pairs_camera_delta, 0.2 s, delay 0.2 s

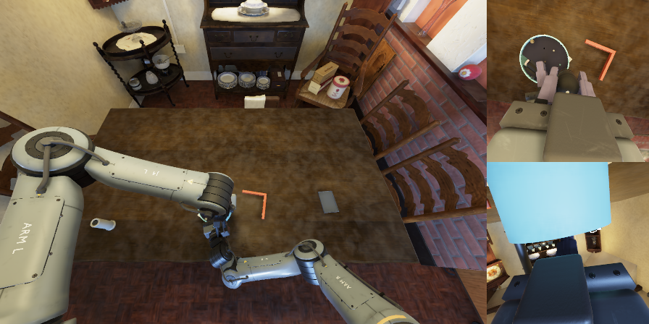R -144 212 750, -29 -62 72, -95 27 -15, 0. L -71 146 639, 0 14 99, 100 0 0, 36. Base. Head 0 62. Camera 873, 0 -47 -88

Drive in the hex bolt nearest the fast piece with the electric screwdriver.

R: position x=+2 y=+4 z=+5 rotation rx=-0.8 ry=+0.5 rz=-0.2 | L: position x=-1 y=-3 z=-8 rotation rx=-0.3 ry=-0.2 rz=+0.1 grip=-9
